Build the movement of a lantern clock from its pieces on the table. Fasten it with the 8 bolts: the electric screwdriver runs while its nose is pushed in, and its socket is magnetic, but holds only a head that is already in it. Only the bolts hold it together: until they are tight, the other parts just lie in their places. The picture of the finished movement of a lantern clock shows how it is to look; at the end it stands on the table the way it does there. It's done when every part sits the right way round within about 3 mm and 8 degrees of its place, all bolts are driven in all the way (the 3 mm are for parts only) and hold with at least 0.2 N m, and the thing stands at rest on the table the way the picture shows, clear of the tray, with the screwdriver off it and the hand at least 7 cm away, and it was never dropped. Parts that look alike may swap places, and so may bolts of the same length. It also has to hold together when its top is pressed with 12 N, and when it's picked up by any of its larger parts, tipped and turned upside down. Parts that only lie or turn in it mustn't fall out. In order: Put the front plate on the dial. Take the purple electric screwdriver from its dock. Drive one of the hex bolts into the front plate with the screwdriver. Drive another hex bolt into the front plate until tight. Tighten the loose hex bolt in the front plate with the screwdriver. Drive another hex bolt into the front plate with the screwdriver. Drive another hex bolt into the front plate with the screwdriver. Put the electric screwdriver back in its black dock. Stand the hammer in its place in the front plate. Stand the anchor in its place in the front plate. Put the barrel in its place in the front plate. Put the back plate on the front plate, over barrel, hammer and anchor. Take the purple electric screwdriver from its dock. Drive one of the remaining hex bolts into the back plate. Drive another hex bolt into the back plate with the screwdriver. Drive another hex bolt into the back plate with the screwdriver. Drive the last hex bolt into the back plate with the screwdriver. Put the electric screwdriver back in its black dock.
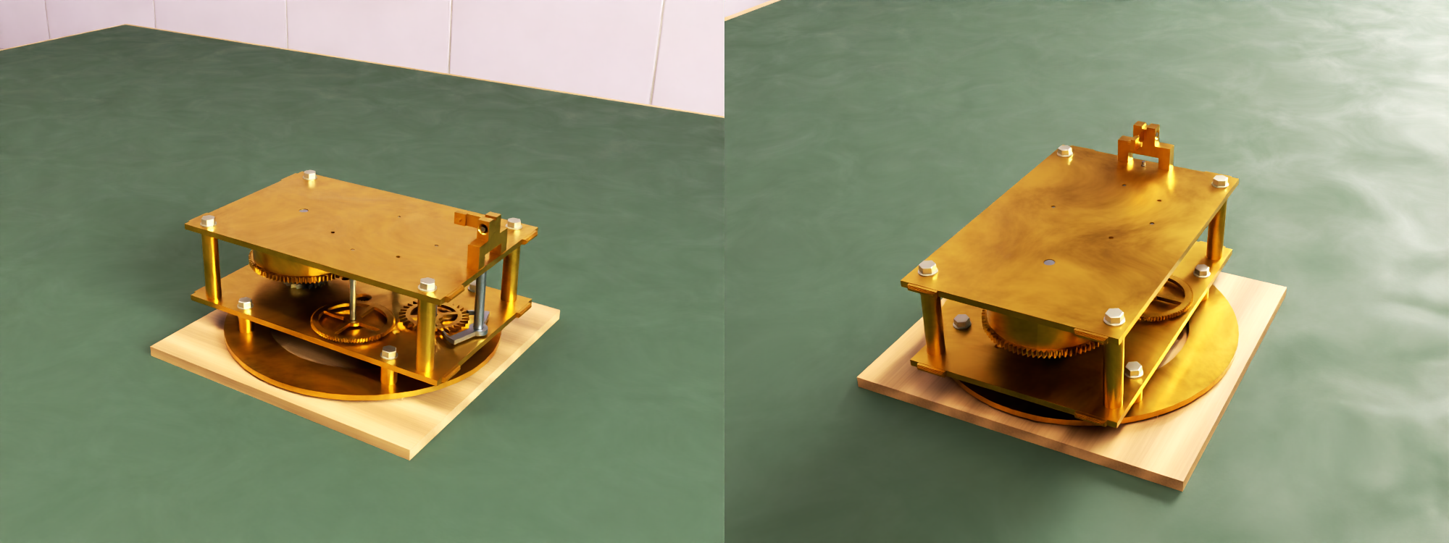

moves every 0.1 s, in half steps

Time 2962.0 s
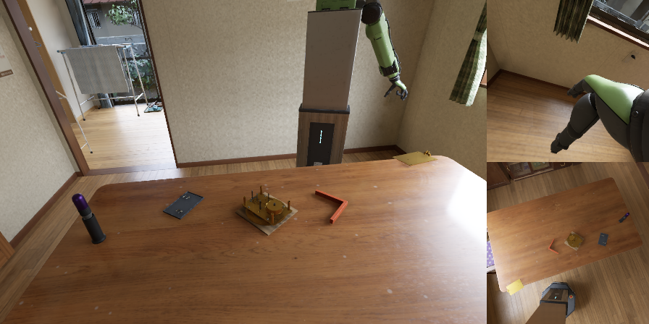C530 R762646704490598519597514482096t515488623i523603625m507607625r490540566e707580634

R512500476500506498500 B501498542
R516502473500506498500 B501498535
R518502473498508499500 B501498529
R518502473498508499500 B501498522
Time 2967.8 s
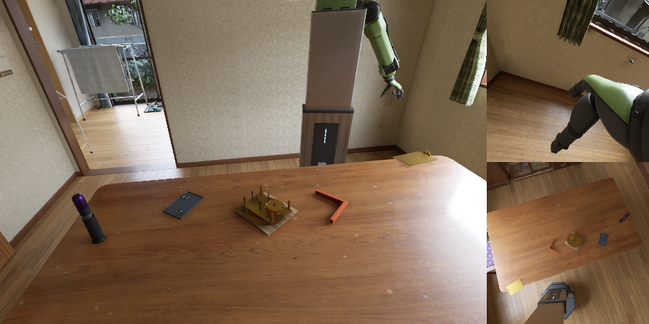C530 R760648708495598517598508482096t515489623i523603625m507606625r490540566e708578638

R499504488494494500500m500488500
R494504477487490499500t500512500m500488500
R487506466484488500500t500511500i500494499m500488500
R482508453477484500500t500514500i500491499m500488500
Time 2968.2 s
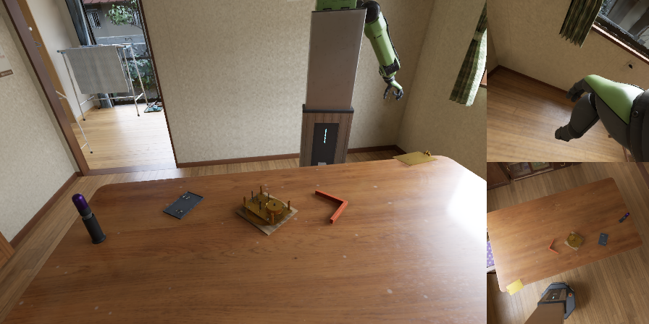C530 R759649703494599508599507488067t515508625i523591626m506590625r490540566e708579635

R477510444473480501500t500514500i500490500m500488500
R475510436471478501500t500510500i500489500m500488500
R472510433472478503500t500509500i500488500m500488500
R472508431470478504500t500509500i500488500m500488500
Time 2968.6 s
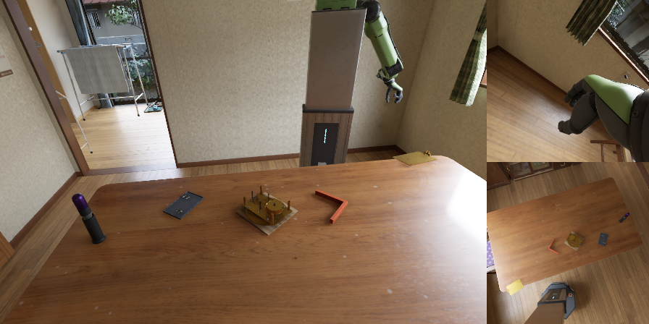C530 R754651689493599488600507502039t515522625i523577626m506575625r490540566e708579626

R472508431470478504500t500510500i500488500m500488500
R472510431470478506500t500504500i500488500m500495500
R470510431471478507500t500504500i500494500m500495500
R470508431471478507500t500500499i500499500m500499500
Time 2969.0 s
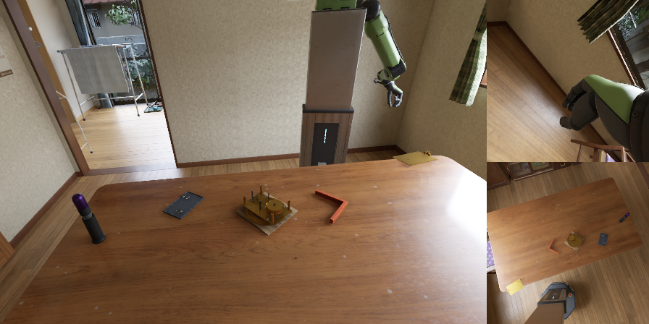C530 R748652673494594466598512516019t515530625i523563626m506565625r490540566e707579617

R470508431471478507500t501510497i500496498m500494498r500500499
R470506431470478510500t502520493i499490497m499490496r500500497
R468504432470478510500t503527489i498486495m499486494
R468502430471480509500t503522490r500500497
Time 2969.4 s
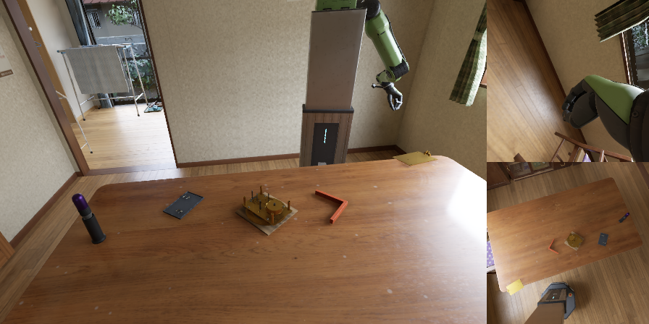C530 R742653657496584446593523528000t516547619i523556623m506555622r490540564e705578609

R467502426472480511500t499486505i501505502m501507503r500500502
R467500426472480511500t499484506r500500503
R465500427471480514500
R465500427471480514500
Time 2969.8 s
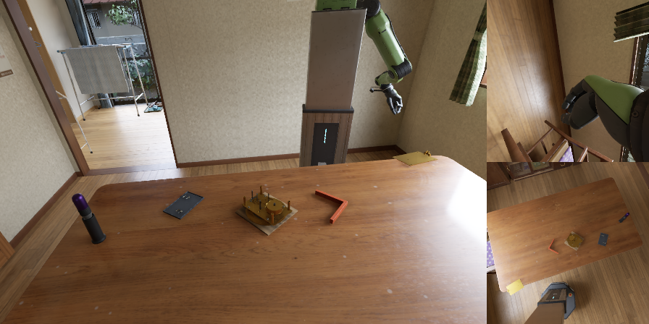C530 R735652641499571430586537535011t515535624i523560625m507561625r490540566e703577600

R464502425473480515500
R466500422473480515500
R467500422473480517500
R466498424471482518500
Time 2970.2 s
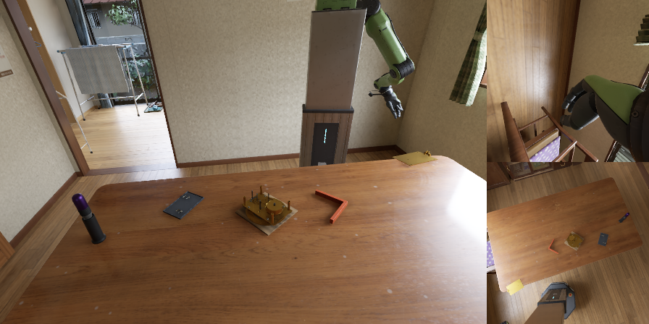C530 R728651624503556417575553539013t515533624i524561625m507562625r490540566e701574591

R464498425471482518500
R464496423474482519500
R465496420474482519500
R463496421474484521500
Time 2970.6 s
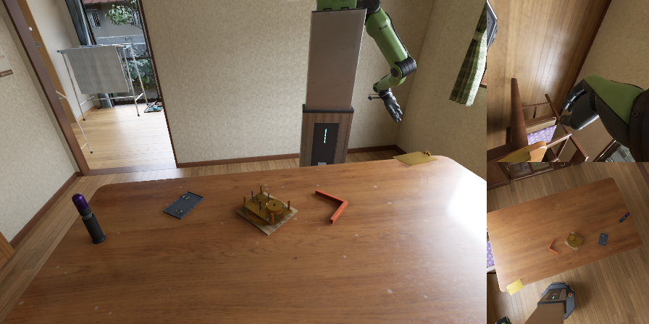C530 R721649607508540409562570536013t515533624i524561625m507562625r490540566e697571583

R463496421474484521500
R463494421475484523500
R461492419475484523500
R461492419475486525500
